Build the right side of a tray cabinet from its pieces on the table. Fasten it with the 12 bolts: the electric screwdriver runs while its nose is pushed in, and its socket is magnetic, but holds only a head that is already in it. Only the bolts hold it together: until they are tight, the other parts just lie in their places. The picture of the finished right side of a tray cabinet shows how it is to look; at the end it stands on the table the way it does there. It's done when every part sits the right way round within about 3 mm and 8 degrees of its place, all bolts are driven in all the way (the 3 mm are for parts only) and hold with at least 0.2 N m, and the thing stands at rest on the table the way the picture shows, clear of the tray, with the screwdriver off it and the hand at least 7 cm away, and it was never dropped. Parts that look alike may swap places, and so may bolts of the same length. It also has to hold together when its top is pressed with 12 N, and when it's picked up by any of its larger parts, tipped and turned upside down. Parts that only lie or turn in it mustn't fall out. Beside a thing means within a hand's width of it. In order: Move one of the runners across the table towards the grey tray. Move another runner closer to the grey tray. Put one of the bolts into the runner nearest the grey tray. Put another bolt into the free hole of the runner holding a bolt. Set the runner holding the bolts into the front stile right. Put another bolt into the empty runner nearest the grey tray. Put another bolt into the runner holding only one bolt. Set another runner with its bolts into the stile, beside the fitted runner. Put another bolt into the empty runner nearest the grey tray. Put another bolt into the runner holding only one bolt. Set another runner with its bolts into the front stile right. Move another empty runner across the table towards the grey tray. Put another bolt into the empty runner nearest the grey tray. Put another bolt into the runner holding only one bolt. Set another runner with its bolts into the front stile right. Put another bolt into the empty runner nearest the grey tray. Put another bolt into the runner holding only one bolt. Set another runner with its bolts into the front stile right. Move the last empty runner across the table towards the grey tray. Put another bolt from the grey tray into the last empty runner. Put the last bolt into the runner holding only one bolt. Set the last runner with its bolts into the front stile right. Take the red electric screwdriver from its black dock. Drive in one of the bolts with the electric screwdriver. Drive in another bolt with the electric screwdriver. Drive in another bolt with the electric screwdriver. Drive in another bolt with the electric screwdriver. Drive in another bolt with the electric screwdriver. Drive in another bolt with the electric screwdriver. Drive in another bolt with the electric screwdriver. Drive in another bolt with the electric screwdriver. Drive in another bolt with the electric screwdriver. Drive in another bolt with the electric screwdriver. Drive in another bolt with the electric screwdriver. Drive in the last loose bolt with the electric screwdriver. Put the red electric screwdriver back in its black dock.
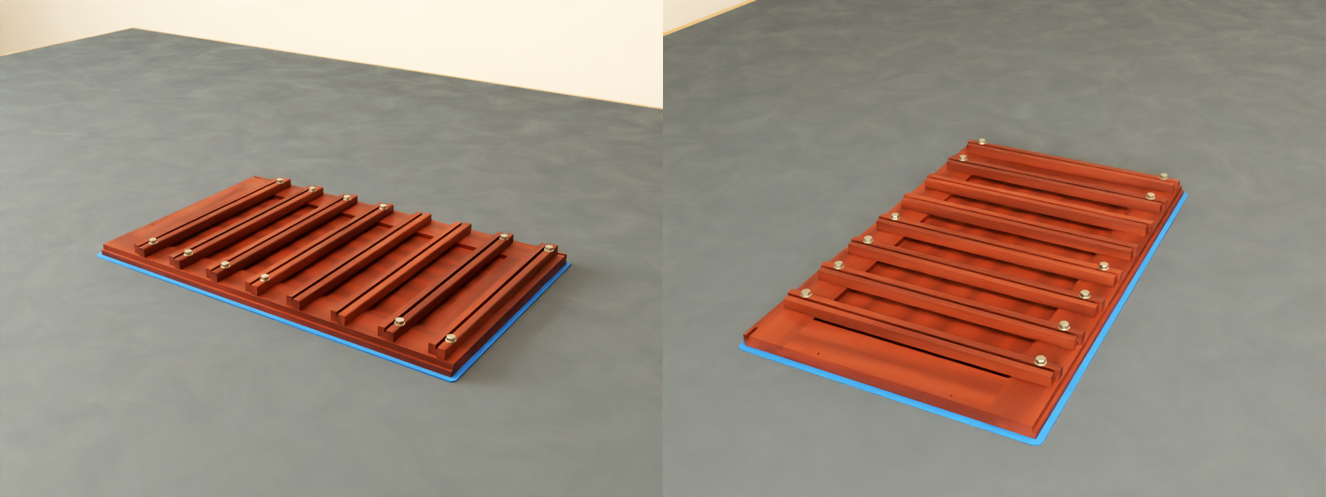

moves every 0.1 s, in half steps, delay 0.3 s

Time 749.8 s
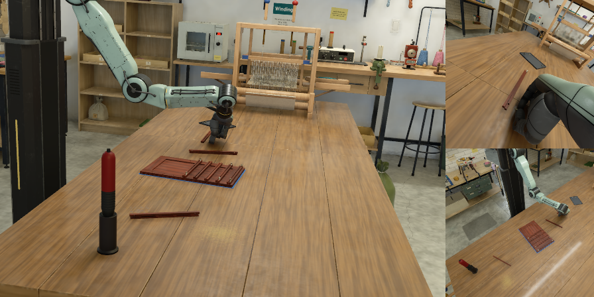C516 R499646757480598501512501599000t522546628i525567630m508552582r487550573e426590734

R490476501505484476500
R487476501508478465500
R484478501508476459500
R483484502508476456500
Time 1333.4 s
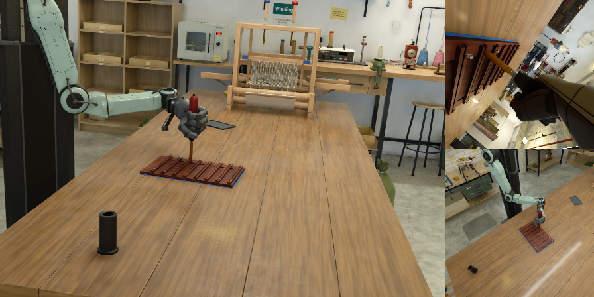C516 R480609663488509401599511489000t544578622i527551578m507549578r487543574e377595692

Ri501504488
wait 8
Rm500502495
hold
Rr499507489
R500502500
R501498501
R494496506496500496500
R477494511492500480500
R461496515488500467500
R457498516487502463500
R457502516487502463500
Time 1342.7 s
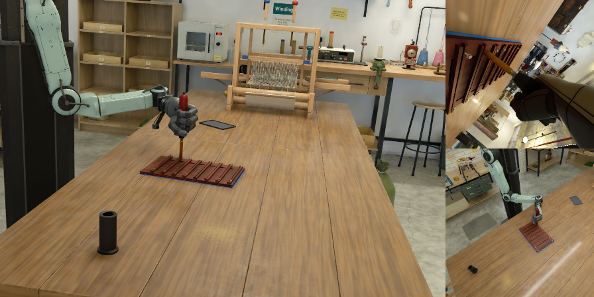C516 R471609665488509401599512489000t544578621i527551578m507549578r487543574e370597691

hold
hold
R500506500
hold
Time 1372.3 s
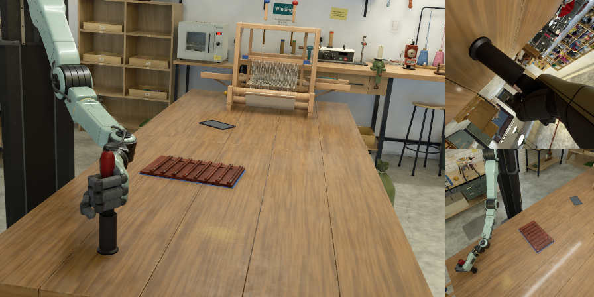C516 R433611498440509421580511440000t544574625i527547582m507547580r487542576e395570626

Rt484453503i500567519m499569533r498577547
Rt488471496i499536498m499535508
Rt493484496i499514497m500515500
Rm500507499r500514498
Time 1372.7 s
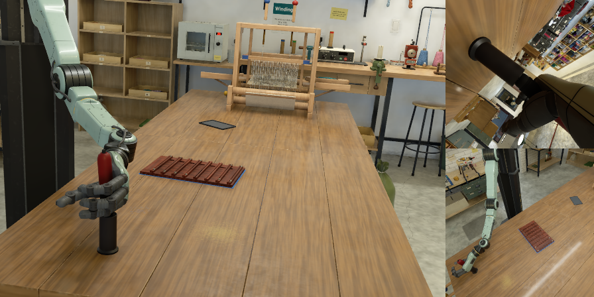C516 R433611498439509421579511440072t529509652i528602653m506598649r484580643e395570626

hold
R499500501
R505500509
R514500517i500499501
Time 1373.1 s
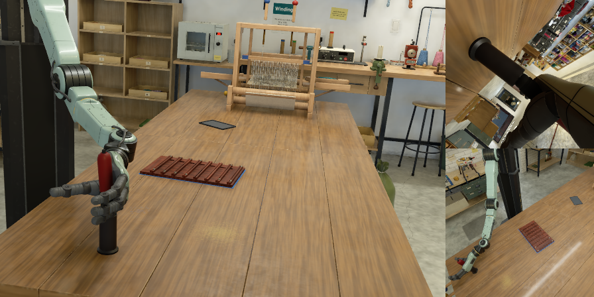C516 R433611498439509421580511440115t520488648i527624649m505624650r484622647e395570626

R519498526
R523498530i500500501
R529494536
R534488542i500501500
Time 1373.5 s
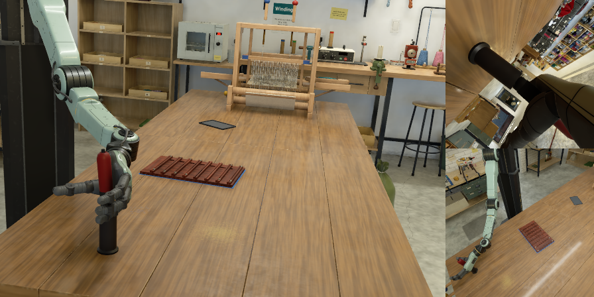C516 R435611501439509421579511440115t520487648i527625649m505625650r484626646e395571628

R538486552
R541482558
R545484559
R545484556
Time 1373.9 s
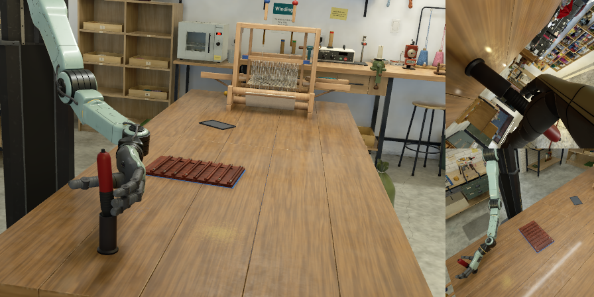C516 R443609511440510421580511441115t520487648i527625649m505625650r484627646e397576635

R534488545
R523492530
R512496516
hold
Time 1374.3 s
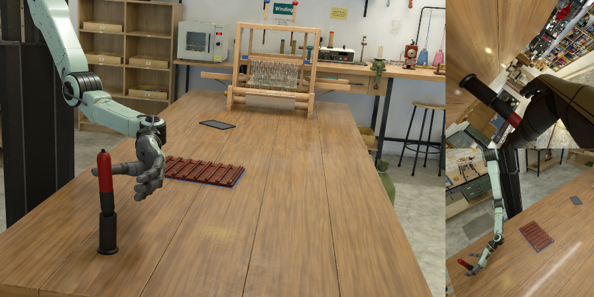C516 R451606522440510421580511441115t520487648i527625649m505625650r484627646e398578641

hold
R499498499
hold
hold
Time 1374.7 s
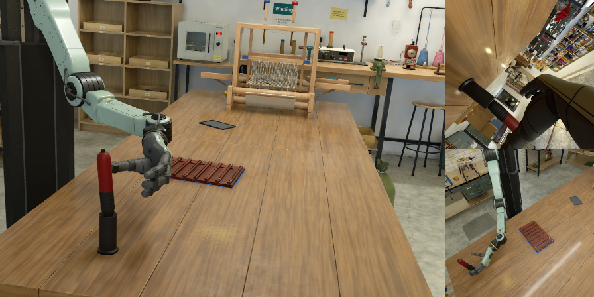C516 R454605525440509421580511441115t520487648i527625649m505625650r484627646e399578643

hold
hold
hold
hold
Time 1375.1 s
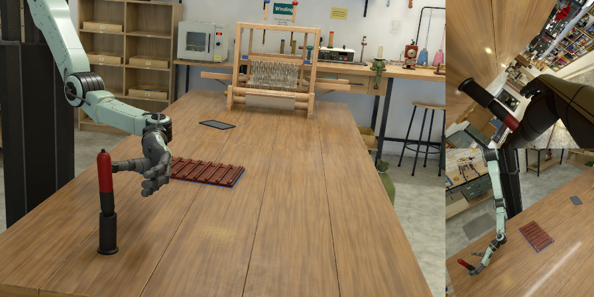C516 R454605525440509421580511440115t520487648i527625649m505625650r484627646e399578643

hold
hold
hold
hold
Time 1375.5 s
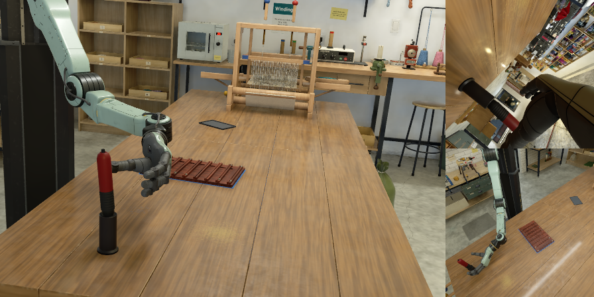C516 R454605525440509421580511440115t520487648i527625649m505625650r484627646e399578643

done
